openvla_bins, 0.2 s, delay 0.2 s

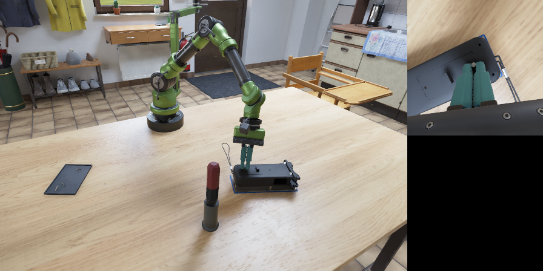R 135 95 836, -9 98 20, -98 -12 15, 6. Camera 584, 3 -86 -52

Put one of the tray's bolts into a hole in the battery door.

128 128 128 128 128 128 57
